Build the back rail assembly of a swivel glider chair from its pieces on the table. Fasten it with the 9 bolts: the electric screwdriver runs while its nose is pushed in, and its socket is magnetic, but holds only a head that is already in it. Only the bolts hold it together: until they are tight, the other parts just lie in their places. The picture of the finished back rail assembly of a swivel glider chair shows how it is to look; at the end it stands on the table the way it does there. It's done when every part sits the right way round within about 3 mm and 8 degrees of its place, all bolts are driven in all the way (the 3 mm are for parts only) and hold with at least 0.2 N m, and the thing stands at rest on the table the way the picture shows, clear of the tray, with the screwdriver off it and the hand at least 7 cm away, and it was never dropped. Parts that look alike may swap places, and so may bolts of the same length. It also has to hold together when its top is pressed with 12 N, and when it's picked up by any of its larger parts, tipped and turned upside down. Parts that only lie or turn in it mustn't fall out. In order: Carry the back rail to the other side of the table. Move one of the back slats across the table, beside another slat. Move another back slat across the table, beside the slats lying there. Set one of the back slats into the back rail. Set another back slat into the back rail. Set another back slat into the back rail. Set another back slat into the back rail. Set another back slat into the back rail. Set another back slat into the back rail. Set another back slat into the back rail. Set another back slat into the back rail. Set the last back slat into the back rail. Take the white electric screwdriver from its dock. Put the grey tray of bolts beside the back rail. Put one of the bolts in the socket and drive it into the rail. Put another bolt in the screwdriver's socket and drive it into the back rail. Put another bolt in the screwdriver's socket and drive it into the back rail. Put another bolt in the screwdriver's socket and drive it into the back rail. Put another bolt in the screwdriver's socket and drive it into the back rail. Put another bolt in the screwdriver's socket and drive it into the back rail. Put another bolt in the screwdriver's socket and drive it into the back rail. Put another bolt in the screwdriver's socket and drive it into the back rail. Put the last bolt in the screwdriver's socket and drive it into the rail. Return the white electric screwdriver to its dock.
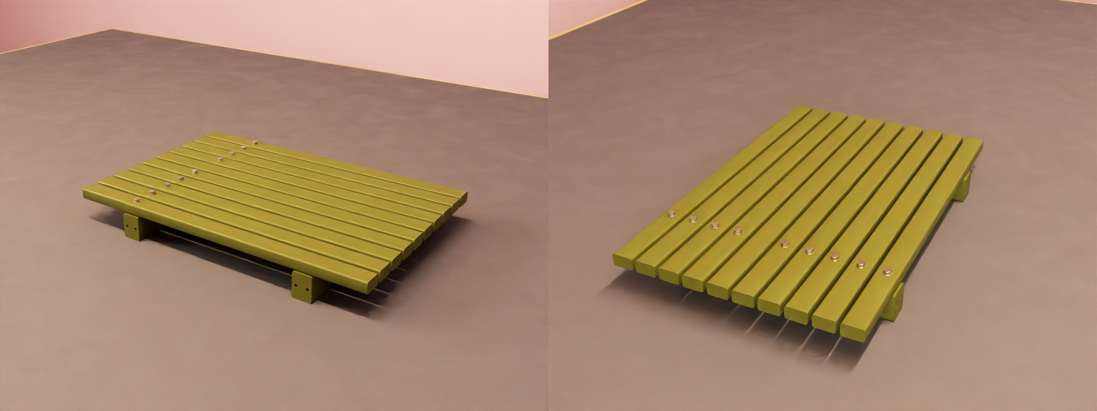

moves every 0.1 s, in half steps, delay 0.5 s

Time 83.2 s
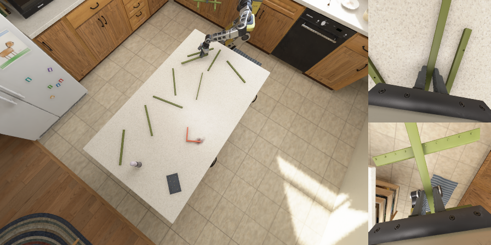C573 R573810698501600501509499600017e605742761 L553841537481598492459499591017e629755539

hold
hold
hold
hold
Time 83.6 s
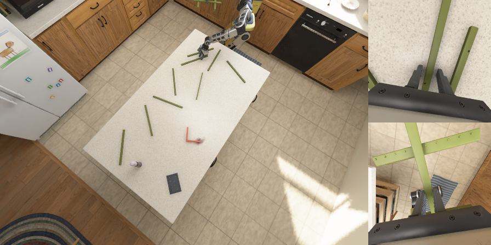C573 R573810698500600501509499600017e604740761 L553844536481598492459499591036e626754540

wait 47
L500496500
L503470500
L507444499500498500524
L523436498500492500500
L540442495500480500500
L558462491500462500500e578602486
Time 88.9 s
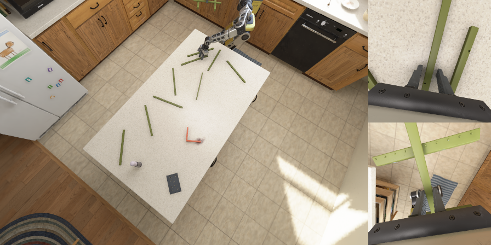C573 R573810698500600501509499600017e604741761 L553844537481598492459499591036e627754540

L572480488500446500500
L584492488500438497500
L591494490499436499500
L593496490499436499500
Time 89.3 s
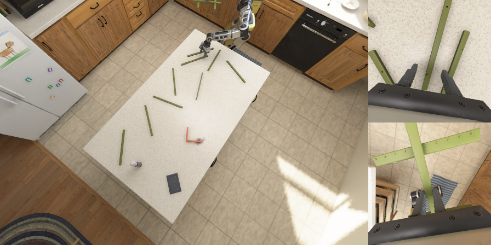C573 R573810698501600500509500600017e604741761 L558831536481598491453499588060e638760536

L594496487499438499500
L595494486500438497500e561532519
L596494487501436499500e565504512
L595492489500436497500e563498514
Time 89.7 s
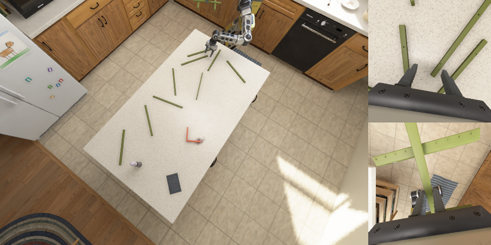C573 R573810698501600500509500600017e605741761 L573828534486598485424499565060e650779537

L592492489499438499500
L591494490499438499500e555520528
L591496490500438497500e556504523
L579498490501442499500e549498522
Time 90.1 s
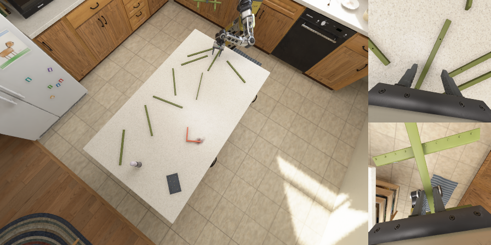C573 R573810698501600500509499600017e605741761 L593826532494598481403499523060e664792542

L564502491500450500500
L544512494499468499500e529504516
L527520496499484499500
L513526499
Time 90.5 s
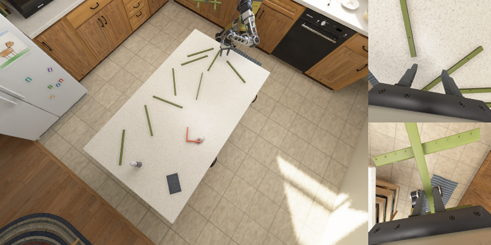C573 R573810698501600501509499600017e604741761 L613825530504598480403499476060e677795547

L503526500
L500516500
hold
hold
